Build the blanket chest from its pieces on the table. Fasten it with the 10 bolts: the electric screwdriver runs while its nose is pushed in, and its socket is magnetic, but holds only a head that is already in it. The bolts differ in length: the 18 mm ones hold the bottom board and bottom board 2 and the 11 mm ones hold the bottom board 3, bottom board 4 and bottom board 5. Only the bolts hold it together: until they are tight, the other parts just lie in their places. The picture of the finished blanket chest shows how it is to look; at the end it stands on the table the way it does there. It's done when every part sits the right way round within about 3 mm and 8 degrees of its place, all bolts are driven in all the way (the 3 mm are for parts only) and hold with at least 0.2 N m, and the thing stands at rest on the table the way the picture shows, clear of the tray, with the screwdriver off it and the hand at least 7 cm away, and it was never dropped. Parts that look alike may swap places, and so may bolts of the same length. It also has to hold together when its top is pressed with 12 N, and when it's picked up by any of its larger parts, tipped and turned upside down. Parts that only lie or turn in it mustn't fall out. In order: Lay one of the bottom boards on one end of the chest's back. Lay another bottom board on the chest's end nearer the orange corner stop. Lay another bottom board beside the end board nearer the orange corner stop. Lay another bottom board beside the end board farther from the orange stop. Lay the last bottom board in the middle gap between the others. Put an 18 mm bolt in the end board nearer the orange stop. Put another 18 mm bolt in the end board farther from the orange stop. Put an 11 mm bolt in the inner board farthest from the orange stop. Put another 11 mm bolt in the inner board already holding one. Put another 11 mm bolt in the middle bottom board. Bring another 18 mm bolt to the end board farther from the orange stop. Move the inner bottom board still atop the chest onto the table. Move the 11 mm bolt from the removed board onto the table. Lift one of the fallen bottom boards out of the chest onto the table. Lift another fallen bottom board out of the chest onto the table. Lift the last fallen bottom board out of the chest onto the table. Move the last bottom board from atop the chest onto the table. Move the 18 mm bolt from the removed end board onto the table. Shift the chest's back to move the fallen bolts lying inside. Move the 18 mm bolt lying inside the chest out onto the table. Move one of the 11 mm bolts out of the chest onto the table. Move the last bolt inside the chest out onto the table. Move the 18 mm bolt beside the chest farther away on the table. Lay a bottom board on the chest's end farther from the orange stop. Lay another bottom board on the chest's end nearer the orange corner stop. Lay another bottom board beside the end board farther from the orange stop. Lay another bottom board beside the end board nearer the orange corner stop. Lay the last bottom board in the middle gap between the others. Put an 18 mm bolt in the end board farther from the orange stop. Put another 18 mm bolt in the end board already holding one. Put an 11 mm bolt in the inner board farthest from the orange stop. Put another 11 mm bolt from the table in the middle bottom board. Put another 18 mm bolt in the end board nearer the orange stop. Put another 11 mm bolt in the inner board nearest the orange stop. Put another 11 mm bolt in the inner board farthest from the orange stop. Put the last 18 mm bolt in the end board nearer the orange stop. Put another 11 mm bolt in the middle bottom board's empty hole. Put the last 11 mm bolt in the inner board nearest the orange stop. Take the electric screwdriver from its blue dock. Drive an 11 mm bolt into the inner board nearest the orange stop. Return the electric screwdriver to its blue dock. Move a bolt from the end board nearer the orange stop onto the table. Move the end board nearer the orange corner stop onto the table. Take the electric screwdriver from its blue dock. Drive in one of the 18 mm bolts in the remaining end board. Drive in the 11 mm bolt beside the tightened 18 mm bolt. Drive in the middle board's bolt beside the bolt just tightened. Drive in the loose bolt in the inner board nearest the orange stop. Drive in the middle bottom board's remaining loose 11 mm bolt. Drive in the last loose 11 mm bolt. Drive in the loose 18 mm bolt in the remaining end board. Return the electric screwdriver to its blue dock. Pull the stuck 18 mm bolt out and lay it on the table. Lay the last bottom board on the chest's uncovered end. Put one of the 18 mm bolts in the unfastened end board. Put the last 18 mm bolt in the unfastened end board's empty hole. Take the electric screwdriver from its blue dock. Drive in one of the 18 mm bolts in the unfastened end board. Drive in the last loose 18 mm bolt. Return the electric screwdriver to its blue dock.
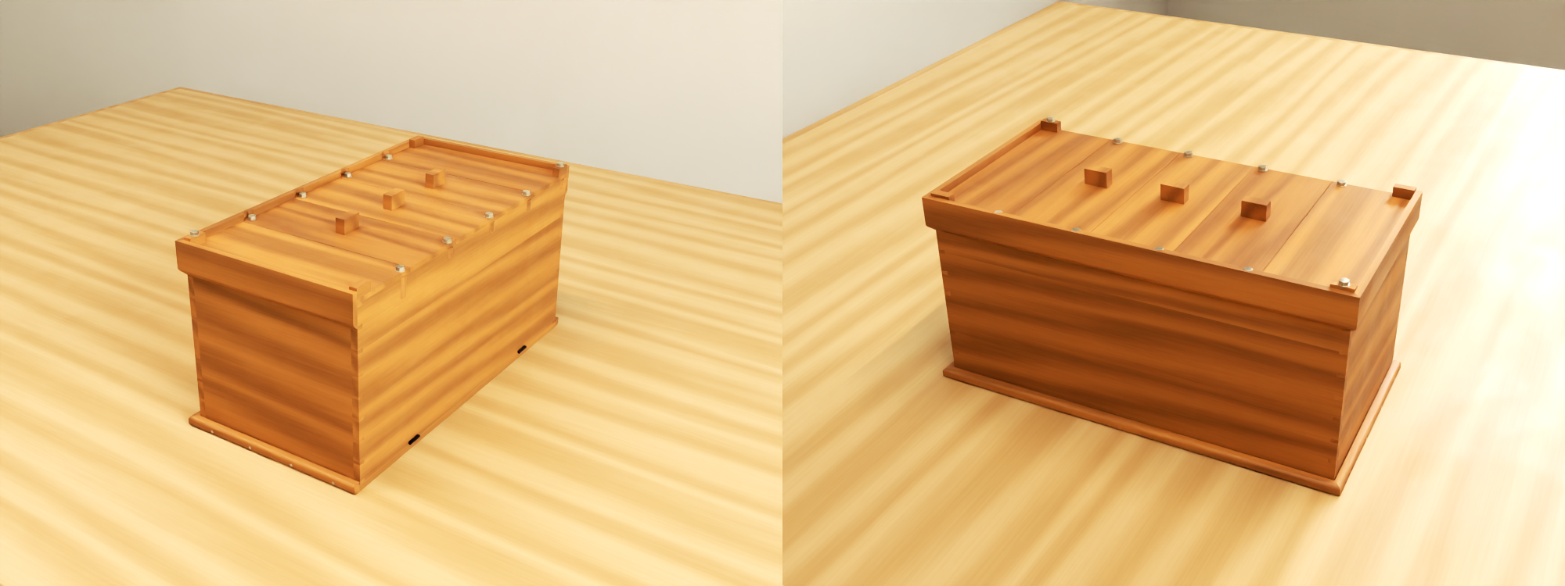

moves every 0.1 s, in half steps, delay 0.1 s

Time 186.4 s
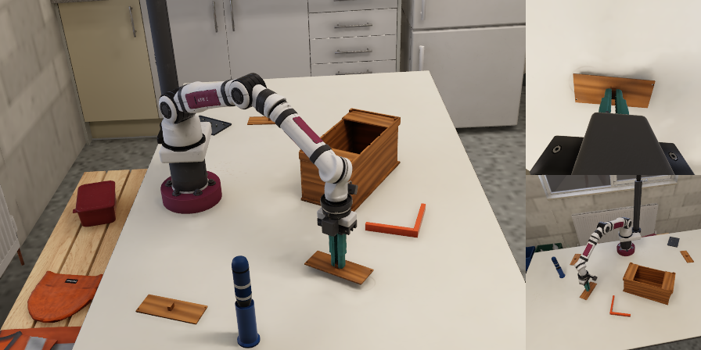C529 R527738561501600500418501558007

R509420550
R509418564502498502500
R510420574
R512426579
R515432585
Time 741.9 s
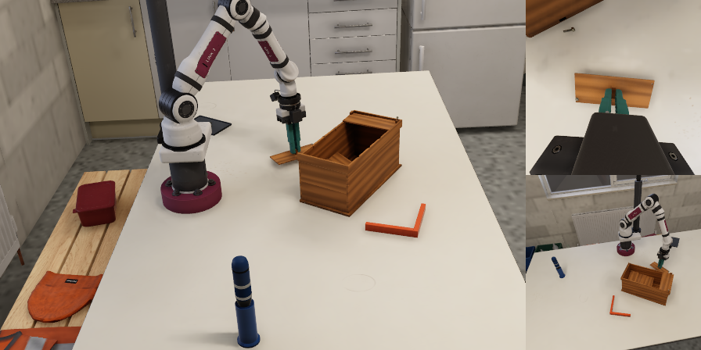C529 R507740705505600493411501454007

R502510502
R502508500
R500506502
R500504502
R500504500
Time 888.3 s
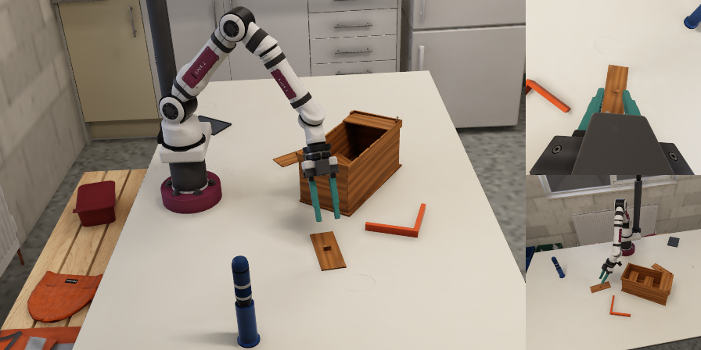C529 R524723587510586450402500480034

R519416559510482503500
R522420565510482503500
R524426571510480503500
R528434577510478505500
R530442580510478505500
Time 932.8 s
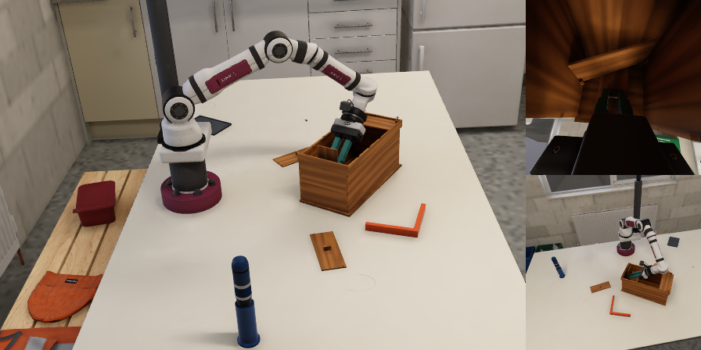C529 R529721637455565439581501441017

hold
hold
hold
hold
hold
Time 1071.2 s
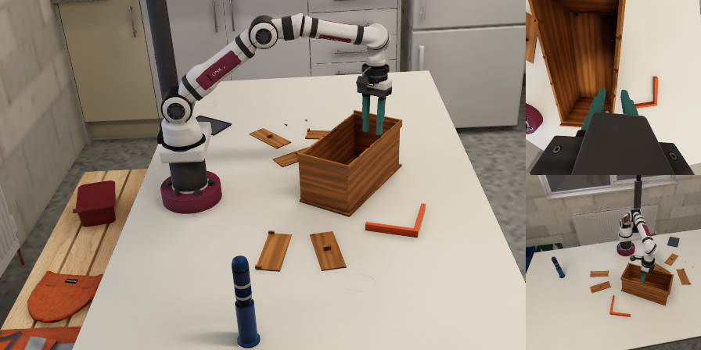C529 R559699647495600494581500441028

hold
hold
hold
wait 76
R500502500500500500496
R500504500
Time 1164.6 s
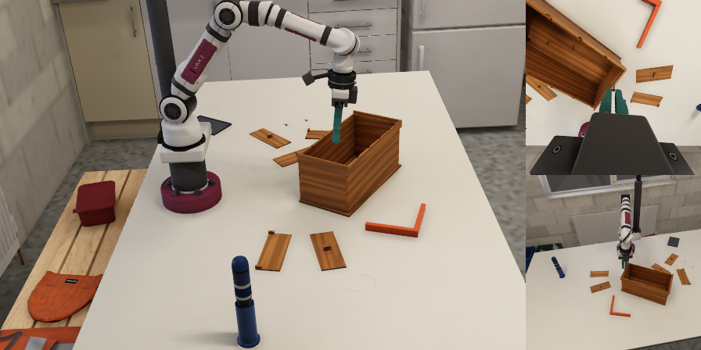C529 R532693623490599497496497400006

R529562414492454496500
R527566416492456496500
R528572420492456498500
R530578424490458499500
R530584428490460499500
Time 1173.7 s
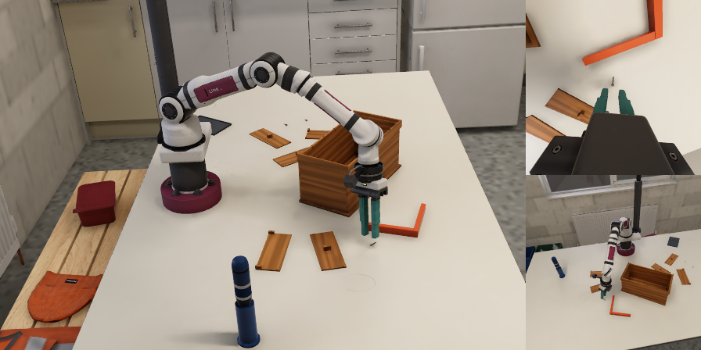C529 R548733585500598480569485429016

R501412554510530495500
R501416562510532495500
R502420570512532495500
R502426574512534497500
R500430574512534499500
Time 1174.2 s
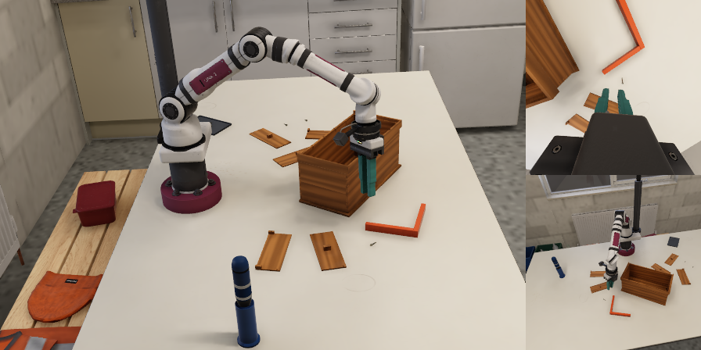C529 R548713599501599487549488414016

R502436580512534499500
R503440588512534501500
R505446596512536503500
R506454606512536503500
R506462610512536505500
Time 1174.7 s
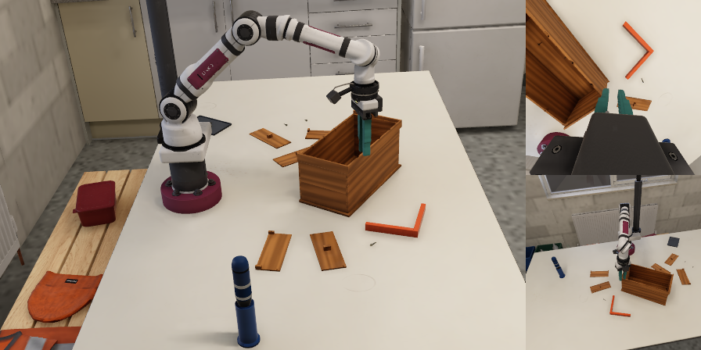C529 R549697621499600496521496402016

R504470610510538507500
R504478608510540507500
R504488610511540509500
R504494608509540512500
R502500608507544514500
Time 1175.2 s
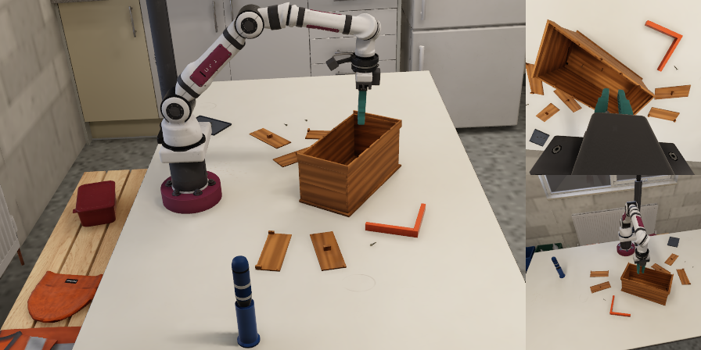C529 R550689649494600505486505401016

R504510604507546516500
R505526600505548518500
R503542588505544518500
R498554568503538516500
R497564546503528510500
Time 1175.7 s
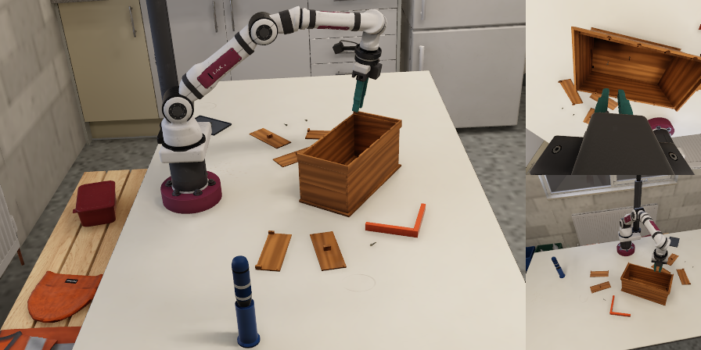C529 R551693675483598513449503414016

R498570530500516506500
R499574516500508502500
R498574508
R500574504
R502574502
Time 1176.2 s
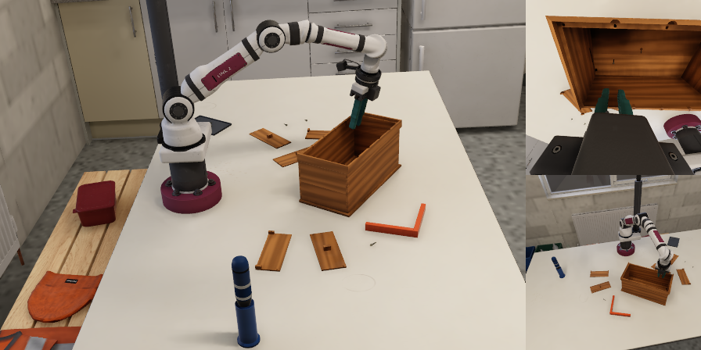C529 R550711683480597516437500423016

R504572500
R502572500
R502566500
R500560500
R500546500
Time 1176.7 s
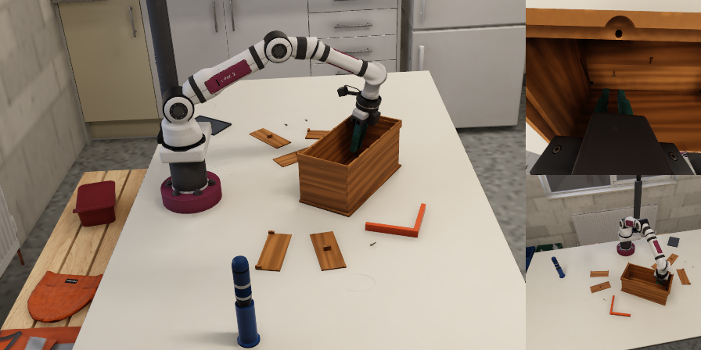C529 R551732683480597516437500423016

R500530500
R500516500
R500506500
hold
hold
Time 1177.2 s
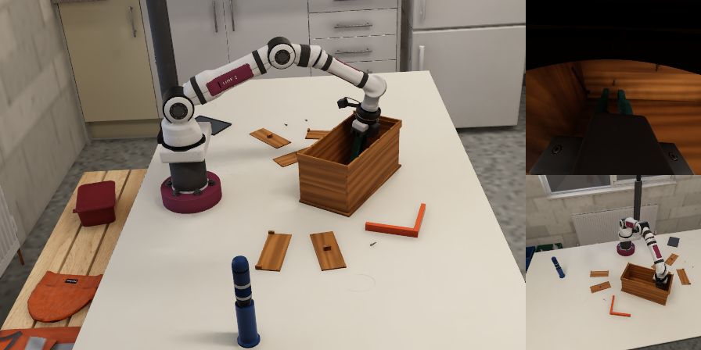C529 R550738683480597516437500423016

hold
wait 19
R500502500500500500496
hold
R500506500
R502512498500498500500
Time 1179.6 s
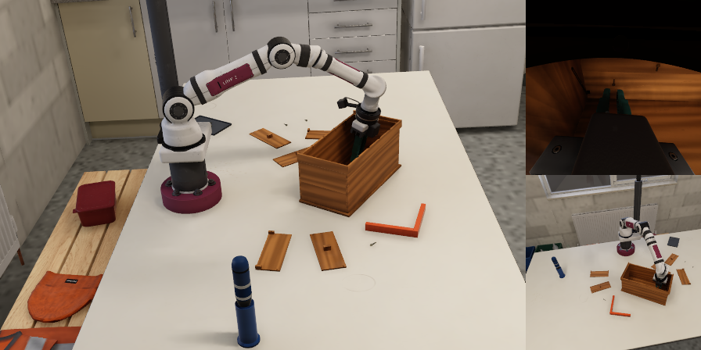C529 R550738683480597516437500423012

R502516498
R502516498500498500500
R502514498
R502510498
R500508500
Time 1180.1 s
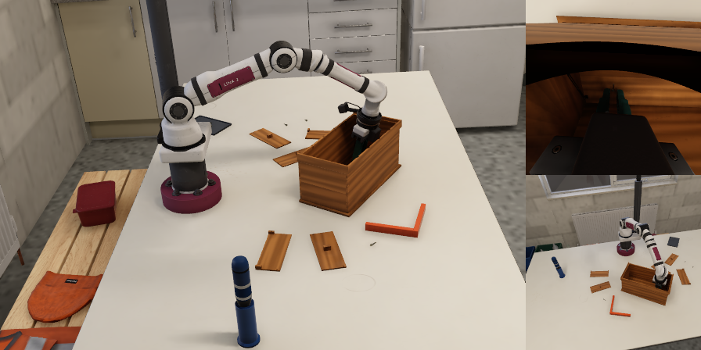C529 R551742682480597516438500422012

R500506502
R500504502
hold
R500500500500500500488
hold
hold
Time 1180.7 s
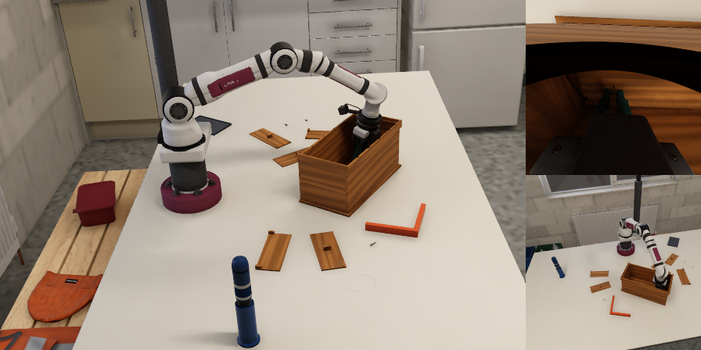C529 R551743683480597516438500422012

hold
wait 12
R500498500
R500492500
R500480498
R500468498
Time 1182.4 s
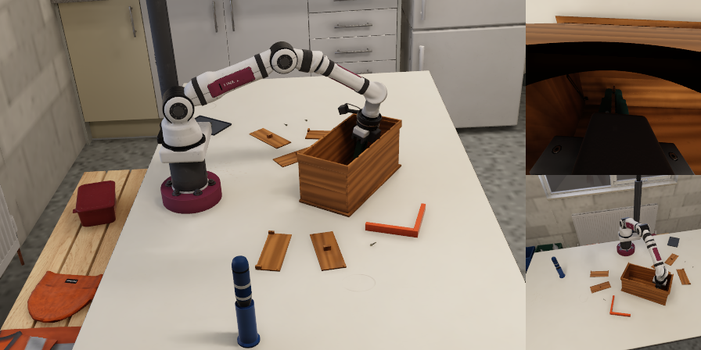C529 R551742683480597516438500422006

R500454500
R500442500
R502428500
R500420500
R500420500
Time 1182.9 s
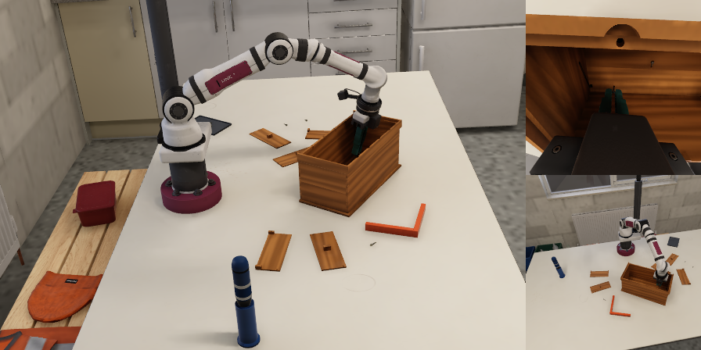C529 R551727682481597516438500422006

R498422500
R498422500
R500422500
R500428500
R498438502
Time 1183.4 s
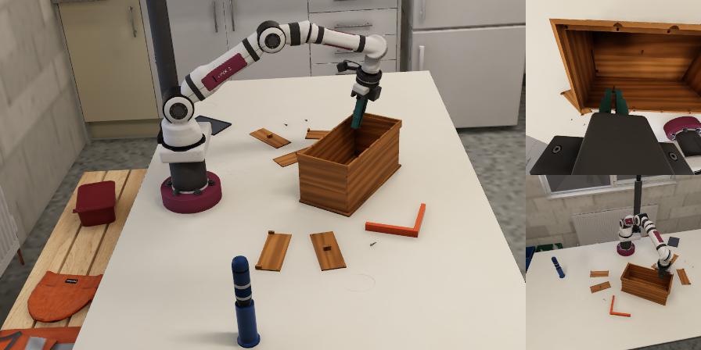C529 R551708682481597516438500422006

R498454502
R498470502
R498486500
hold
hold
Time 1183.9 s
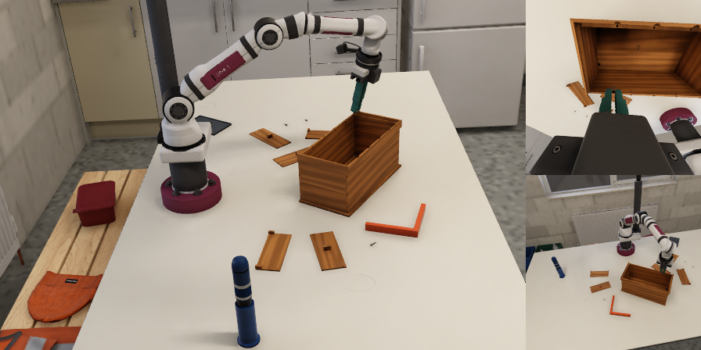C529 R551697683480597516438500422006

hold
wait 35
R498496496500498500500
R495488488500494498500
R491480474500488494500
R486472459500482492500
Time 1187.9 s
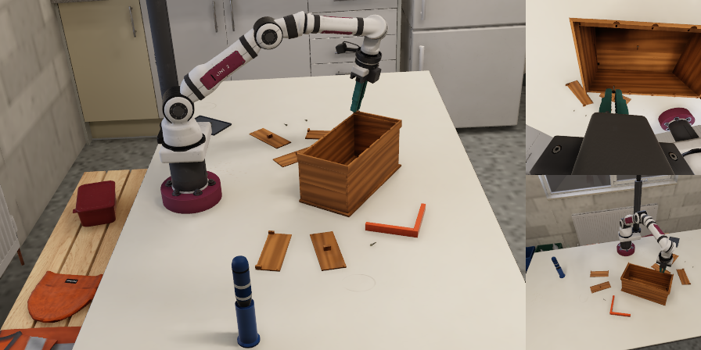C529 R550696682480597516439501420006

R477472437497478490500
R469476418495472488500
R463484402495470490500
R460492394494472492500
R458502390492474494500
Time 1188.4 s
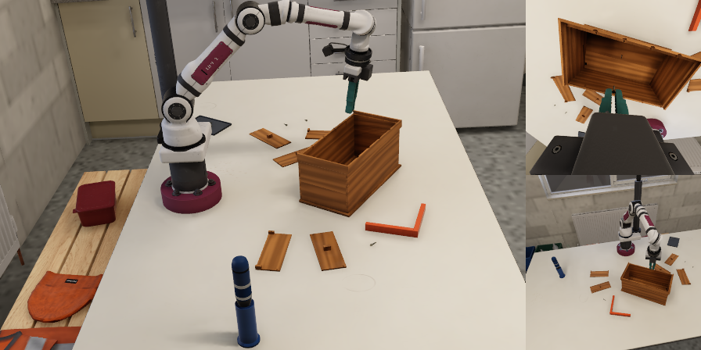C529 R544690664488599511458505410006

R458512392492474496500
R458520394492476496500
R456526394492476498500
R456530396492478498500
R456532398492478500500
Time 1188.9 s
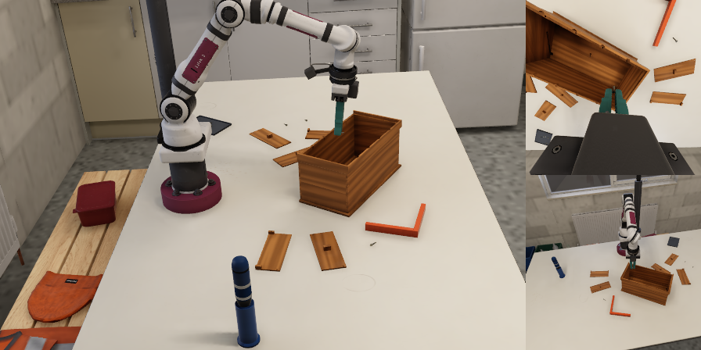C529 R533694636491600504479502402006

R457536400492478502500
R457538400492478502500
R457542400492478502500
R457544400492480502500
R459546402492480504500
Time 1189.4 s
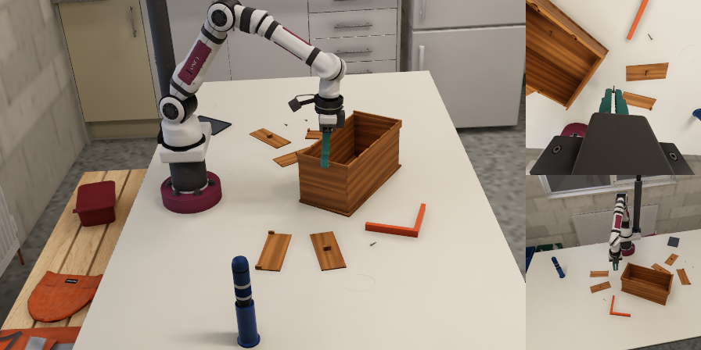C529 R521705608491600497500497400006

R461550406492478504500
R463554412492478506500
R463560414492478506500
R463564416492476508500
R464568420494476508500
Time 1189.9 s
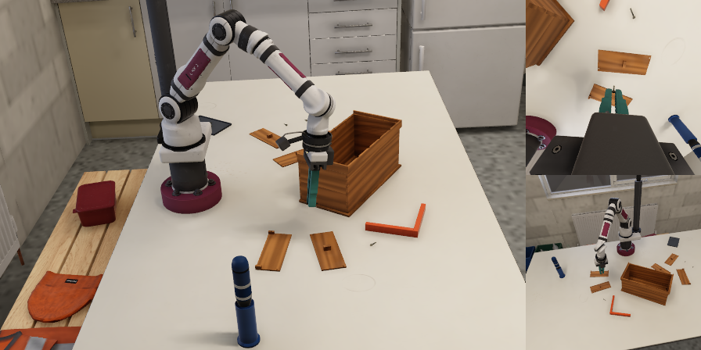C529 R512717587488599491517493402006

R466570428495476510500
R468574432495476510500
R473572443495480510500
R482562457496484508500
R488548473498488506500
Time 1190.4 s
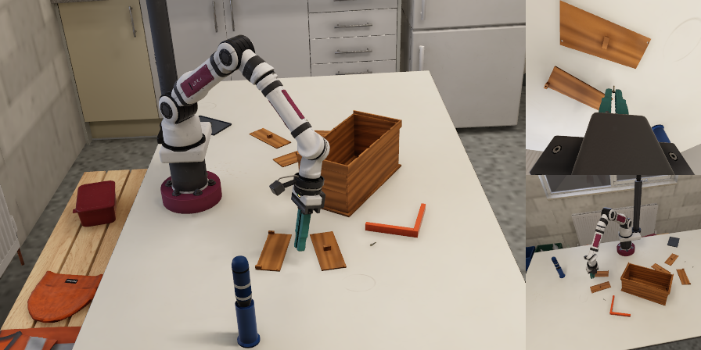C529 R504735569481597485537493407006

R495534486
R500520494498498500500
R500512496
hold
hold
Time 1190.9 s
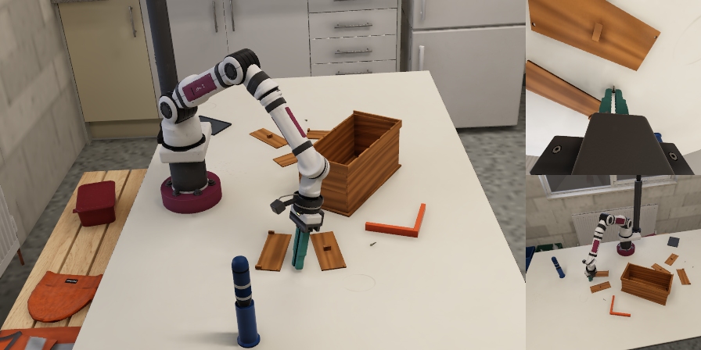C529 R502743565480596483542493410006

hold
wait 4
R500502500500500500509
hold
R500500500500500500514
R500500500500500500508
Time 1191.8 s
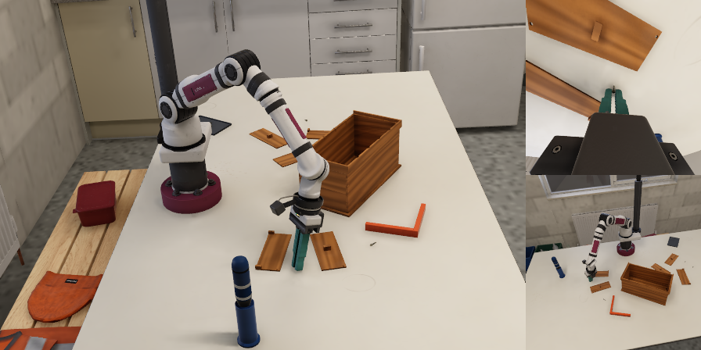C529 R502744565480596483542493410014

hold
R500500500
hold
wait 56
R500496500
R500490500
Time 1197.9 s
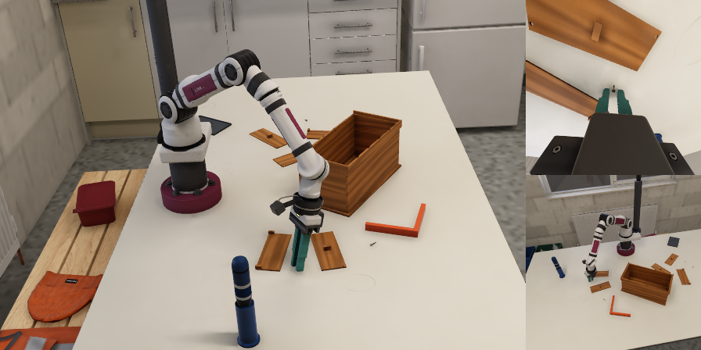C529 R502743565480596483542493410014

R504480504500494500505
R507464510502486500500
R511446519502476500500
R518428533502464500497
R527422547504454500500
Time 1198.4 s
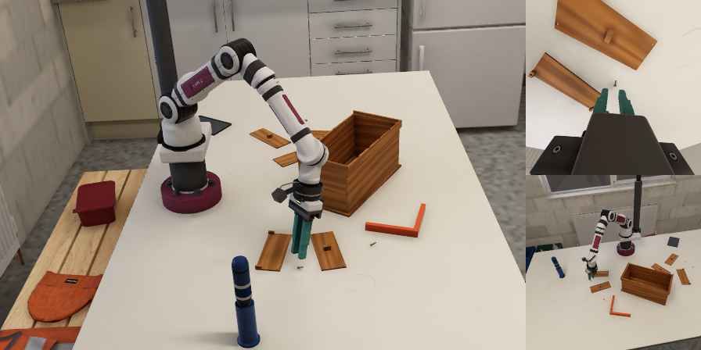C529 R504734568483597481554493416019

R533426558504448502500
R538430568504446502500
R538430578504446502500
R539432582504448502500
R539436582504450502500
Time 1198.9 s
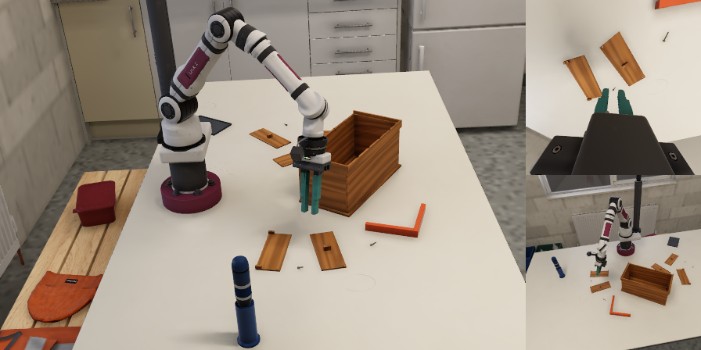C529 R514713586493597477588495453016

R543440584504450502500
R545446588504450502500
R549450591502450502500
R551450591502450500500
R551452593502448500500
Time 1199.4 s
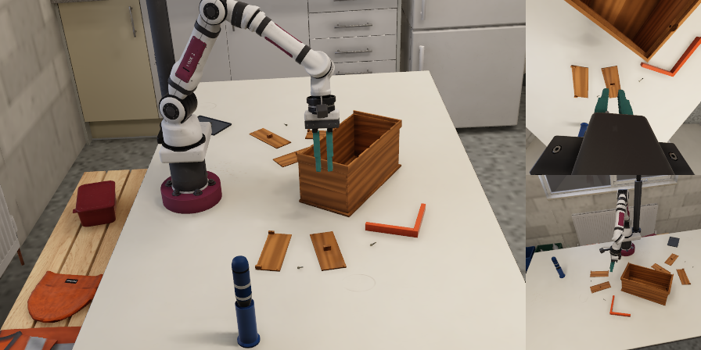C529 R525700607501597476600497492016

R551458595502446502500
R551466597502446502500
R552476601502444500500
R550486601502442500500
R549496597500440500500
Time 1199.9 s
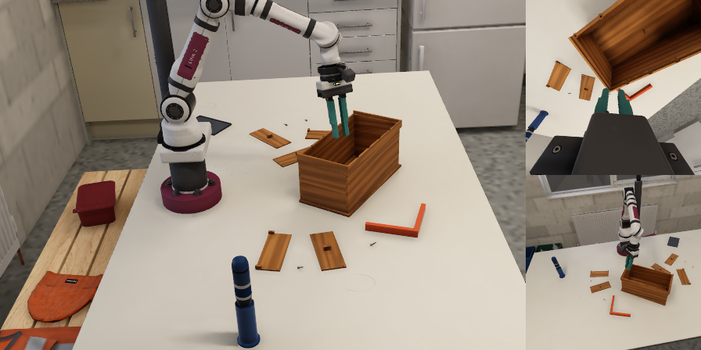C529 R538691632511597478592498539016

R547506590500440500500
R543516584500440498500
R538528574500442498500
R531538558500448498500
R522550541500460498500
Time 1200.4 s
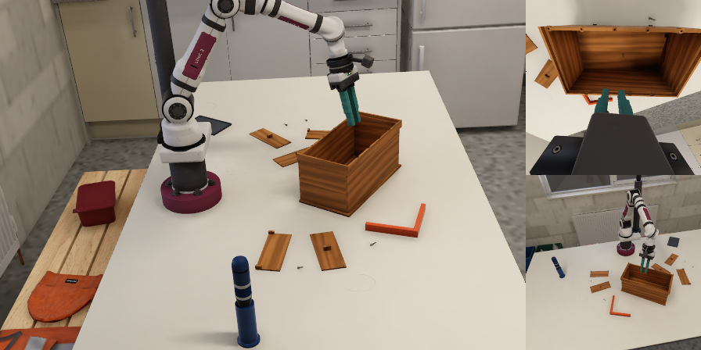C529 R549694654520597485560500580016

R514560527500474498500
R509568516500486498500
R504574506
R502578502
R502580500
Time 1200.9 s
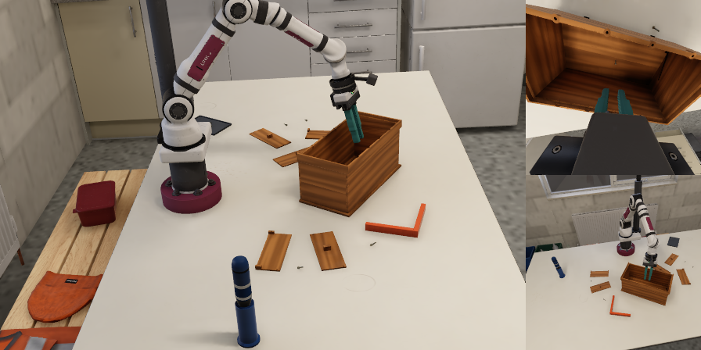C529 R552711659523597487546501589016

R502578500
R500576500
R502572502
R502564502
R502550502
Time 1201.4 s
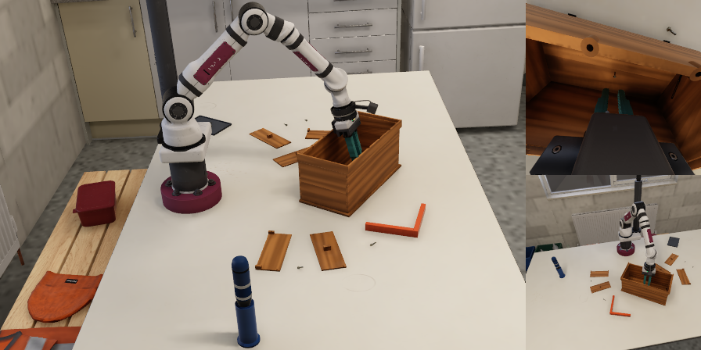C529 R552733659523597488546500589016

R500534500
R502518500
R500508500500498500500
hold
hold
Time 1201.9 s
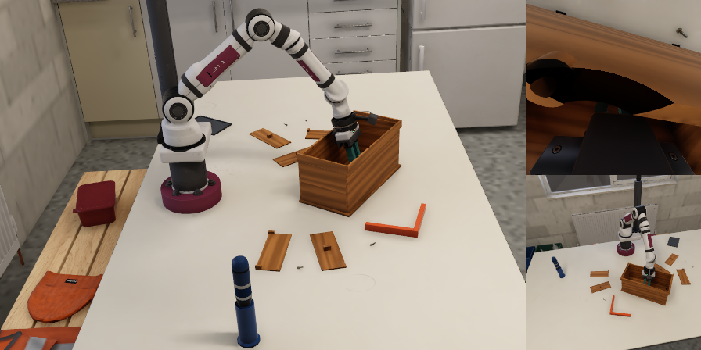C529 R552738659523597488546500589016

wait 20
R500500500500500500496
R500502500
R498506502
R498510502500502500500
R498514500
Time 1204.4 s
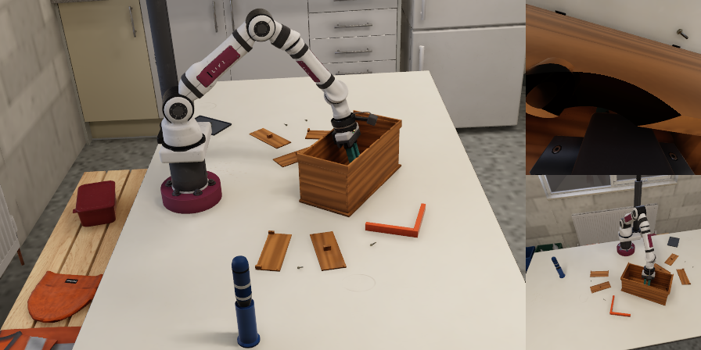C529 R552738659523596488546500589012

R498514500500502500500
R498514500
R498512502
R500510502
R500508500
